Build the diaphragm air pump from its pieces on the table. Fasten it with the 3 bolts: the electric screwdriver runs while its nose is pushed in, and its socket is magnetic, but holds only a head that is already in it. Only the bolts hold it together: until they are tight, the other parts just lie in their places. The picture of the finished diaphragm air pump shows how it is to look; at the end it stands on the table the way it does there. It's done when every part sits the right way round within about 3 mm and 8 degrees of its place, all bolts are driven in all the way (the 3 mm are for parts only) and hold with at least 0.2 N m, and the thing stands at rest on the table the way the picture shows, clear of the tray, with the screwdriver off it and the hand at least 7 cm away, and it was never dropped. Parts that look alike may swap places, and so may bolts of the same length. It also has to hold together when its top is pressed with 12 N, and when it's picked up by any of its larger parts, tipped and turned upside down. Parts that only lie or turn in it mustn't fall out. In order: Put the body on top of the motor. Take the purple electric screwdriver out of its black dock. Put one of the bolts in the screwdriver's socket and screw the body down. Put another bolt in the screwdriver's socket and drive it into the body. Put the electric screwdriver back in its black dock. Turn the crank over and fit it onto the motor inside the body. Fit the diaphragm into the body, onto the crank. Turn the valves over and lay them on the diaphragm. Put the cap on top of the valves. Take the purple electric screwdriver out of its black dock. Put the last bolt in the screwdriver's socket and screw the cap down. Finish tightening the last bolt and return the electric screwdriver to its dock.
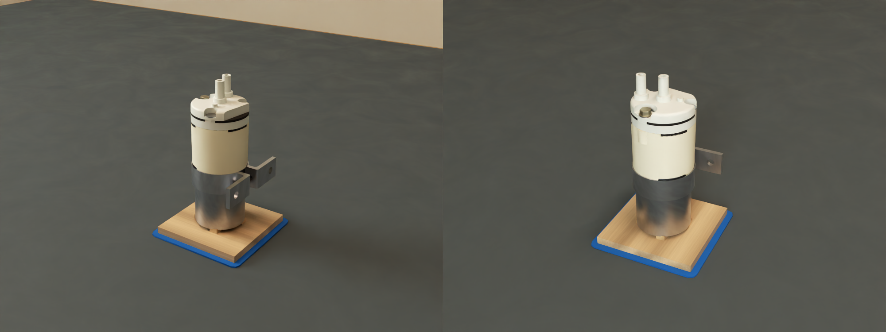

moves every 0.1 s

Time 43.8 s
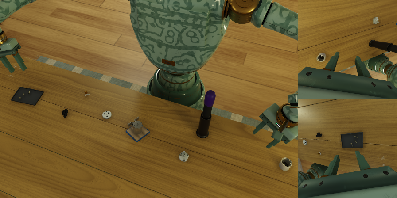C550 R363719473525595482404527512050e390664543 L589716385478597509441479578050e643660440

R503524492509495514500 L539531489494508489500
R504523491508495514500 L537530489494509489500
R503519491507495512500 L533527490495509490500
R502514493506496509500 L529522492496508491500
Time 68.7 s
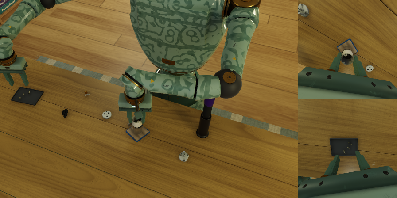C550 R361731467500600500400500504050e390671533 L484730417501600499400501507035e556676413

hold
hold
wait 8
L501499501
L502499501
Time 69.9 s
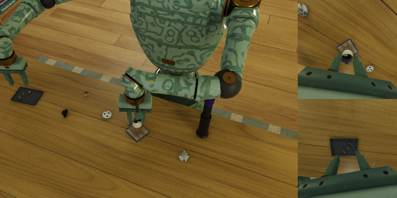C550 R361731467500600500400500504050e390671533 L484730417501600499400501507035e556676413

hold
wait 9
L500501501
L500502501
L500503501
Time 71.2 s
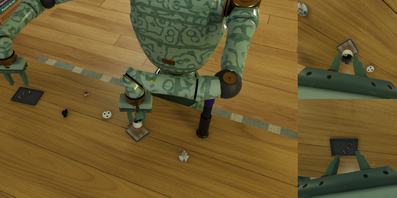C550 R361730467500600500400500504050e390671533 L484731417501600499400501507035e556676413

L501503500
L501503501500499500500
L501502501500497500500
hold
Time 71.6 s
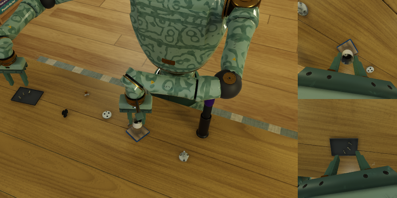C550 R361730467500600500400500504050e390671533 L484732417500600499400501505035e556677413

L501503501500498499500
L501503501500500499500
L501503501500502500500
L501503501500504500500
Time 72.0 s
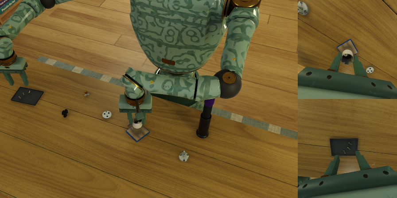C550 R361731467500600500400500504050e390671533 L484732417501600499400501505035e556677413

L501503501500505500500
hold
hold
L501503501500500500500
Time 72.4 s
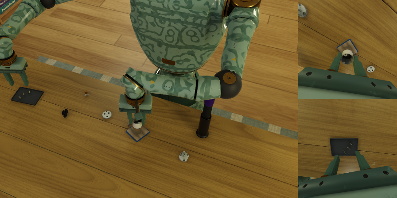C550 R361731467500600500400500504050e390671533 L484732417500600499400501509035e556677413

L501503501500498500500
hold
hold
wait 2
Le497474493
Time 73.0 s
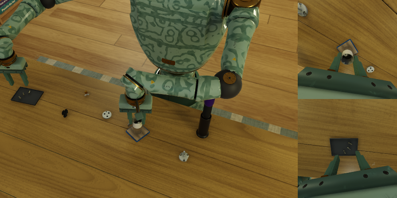C550 R361730467500600500400500504050e390671533 L484732417500600499400501507035e556677413

hold
L501502501
hold
hold
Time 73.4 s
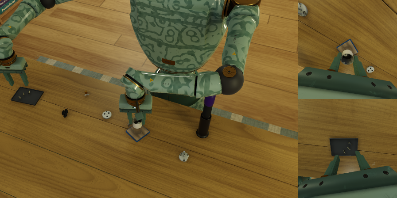C550 R361731467500600500400500504050e390671533 L484732417500600498400500507035e555670411

hold
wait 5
L501502501501500499514
L501502501501500499510
hold
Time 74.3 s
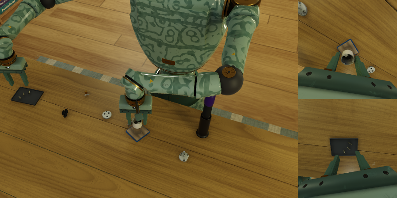C550 R361730467500600500400500504050e390671533 L484732417501600499400501507045e555670411

L500499500
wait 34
L500498500
L500495501
L501491501
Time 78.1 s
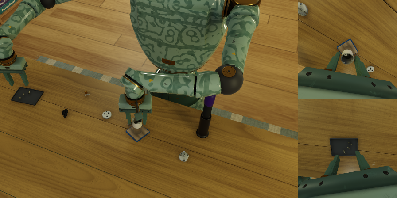C550 R361731467500600500400500504050e390671533 L484731417501600499400501507045e555669411

L502486500500500500519
L505480499500502500500
L509474499500505500500
L515469499500508500500
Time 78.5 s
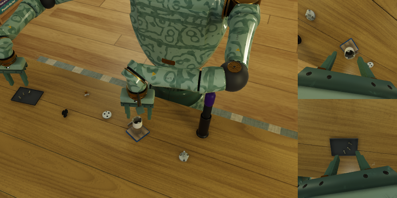C550 R361731467500600500400500504050e390671533 L486722417501600499401501512064e557664409

L521464500500510500500
L527463498500513500500
L532464497500516499500e531482494
L535467497501517499500
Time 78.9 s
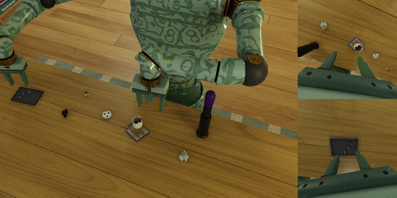C550 R361730467500600500400500504050e390671533 L498706416500600498405501532064e568655406

L536469498501517499500
L536472498500517499500
L535474499500518499500
L536477499501518499500
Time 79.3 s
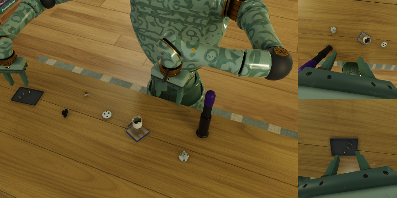C550 R361731467500600500400500504050e390671533 L513695415500600498417501555064e583649406

L538479497501518499500e535494504
L539480496501519499500
L538481496501520499500
L536484496500518499500
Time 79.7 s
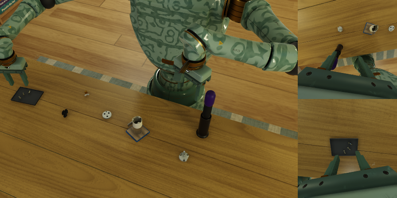C550 R361730467500600500400500504050e390671533 L529686413500600499435500576064e599646408

L534488497500516499500
L530492498500514499500
L525496499501512499500
L518499500501509499500
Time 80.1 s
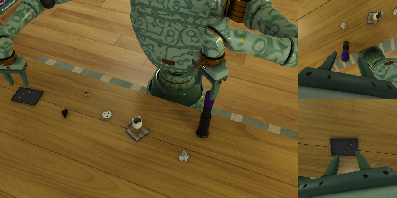C550 R361730467500600500400500504050e390671533 L541684413500600500451500587064e611646412

L512499501500505500500
L506500501500502500500
hold
hold
